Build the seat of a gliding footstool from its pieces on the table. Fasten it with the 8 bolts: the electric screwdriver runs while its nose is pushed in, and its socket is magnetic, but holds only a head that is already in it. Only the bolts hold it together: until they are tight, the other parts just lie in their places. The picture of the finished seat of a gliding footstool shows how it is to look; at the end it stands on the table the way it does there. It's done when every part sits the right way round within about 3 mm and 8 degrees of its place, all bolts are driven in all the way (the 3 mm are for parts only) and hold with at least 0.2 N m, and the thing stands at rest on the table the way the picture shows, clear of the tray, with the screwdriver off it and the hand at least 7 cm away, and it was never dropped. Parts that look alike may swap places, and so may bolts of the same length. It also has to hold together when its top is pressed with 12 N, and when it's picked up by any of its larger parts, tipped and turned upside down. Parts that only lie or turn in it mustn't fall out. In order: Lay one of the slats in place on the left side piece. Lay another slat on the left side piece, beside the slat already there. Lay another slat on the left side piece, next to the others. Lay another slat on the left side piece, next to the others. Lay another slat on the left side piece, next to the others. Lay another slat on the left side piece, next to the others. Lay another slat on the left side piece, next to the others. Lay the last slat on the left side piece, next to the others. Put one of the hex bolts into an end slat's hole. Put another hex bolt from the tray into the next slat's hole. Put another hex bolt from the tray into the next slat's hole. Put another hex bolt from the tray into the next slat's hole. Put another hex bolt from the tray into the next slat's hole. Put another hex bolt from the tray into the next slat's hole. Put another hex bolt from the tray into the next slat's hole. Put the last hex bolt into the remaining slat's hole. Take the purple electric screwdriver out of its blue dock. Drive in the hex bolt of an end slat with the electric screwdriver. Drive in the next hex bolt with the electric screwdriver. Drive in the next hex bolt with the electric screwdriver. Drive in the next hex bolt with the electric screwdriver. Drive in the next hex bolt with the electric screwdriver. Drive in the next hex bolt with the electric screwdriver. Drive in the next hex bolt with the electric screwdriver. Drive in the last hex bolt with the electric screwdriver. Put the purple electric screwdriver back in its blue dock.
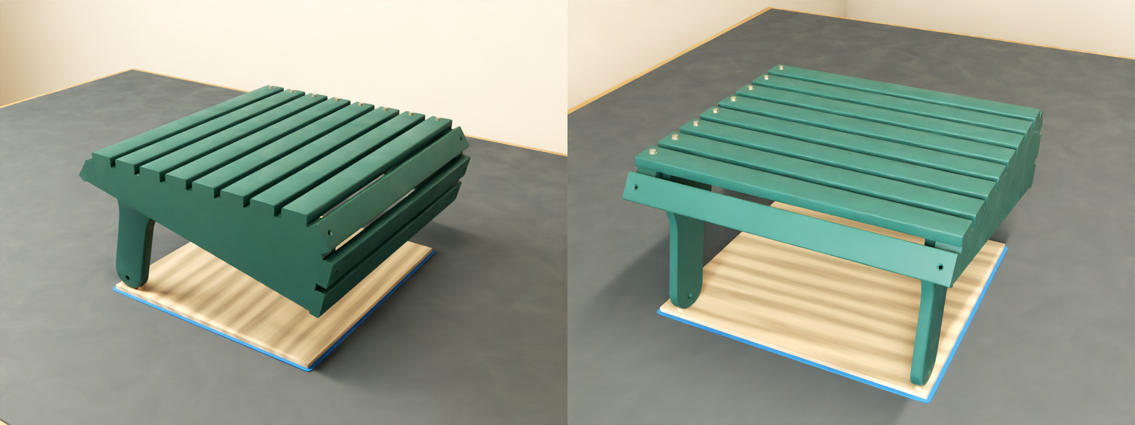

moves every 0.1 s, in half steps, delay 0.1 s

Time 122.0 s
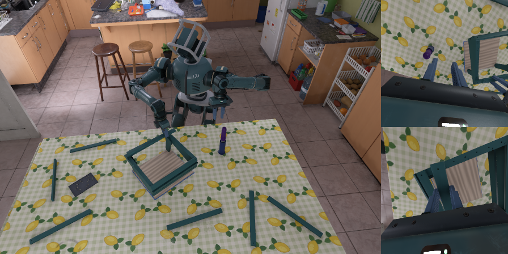C544 R463761511507600498556494417025e416718573 L537732512497598480405491471034e604702554

R495542503
R500528502
R500512500500500500500
hold
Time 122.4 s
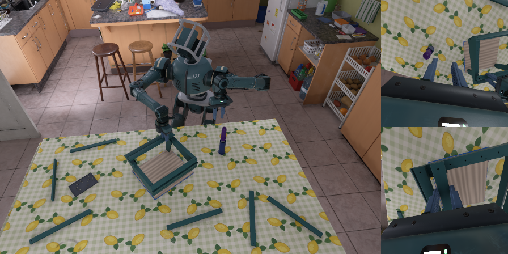C544 R462771512499600498563499423025e416721572 L537732512497598480405491471034e604702554

R500500500
hold
hold
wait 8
R498504500
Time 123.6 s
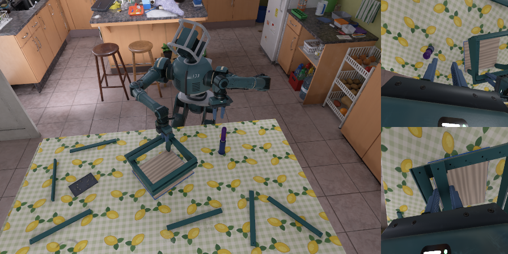C544 R462771512499600498563499423025e416722572 L538732512496598480405491471034e604702554

R498508501
R498512501
R498512501
R498510501
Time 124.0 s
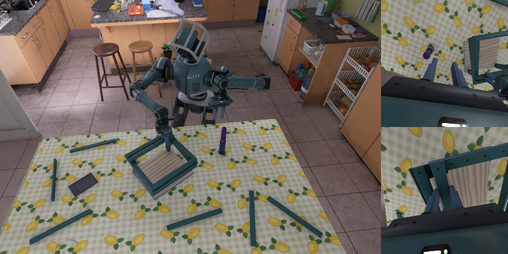C544 R462773512499600498563499423025e415722572 L538732512496598480405491471034e604702554

R500510500
R500512500
R500500500
hold
